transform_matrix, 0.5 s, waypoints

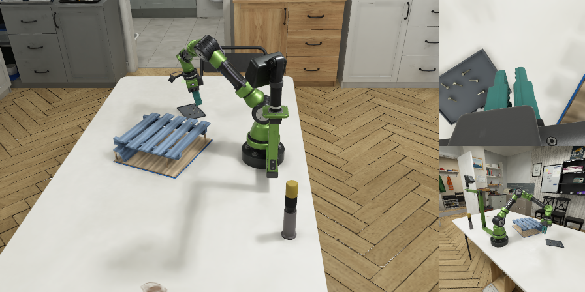R 291 -300 103, -21 -3 -98, -14 99 0, 10. Camera 27 1501 971, 8 -85 -52, -100 -8 -3
matrix: -0.967 -0.145 -0.208 0.291 -0.141 0.989 -0.032 -0.300 0.211 -0.001 -0.978 0.103; gripper: 0.010

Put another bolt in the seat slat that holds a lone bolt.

matrix: -0.873 0.416 -0.257 0.296 0.400 0.910 0.114 -0.328 0.281 -0.003 -0.960 0.094
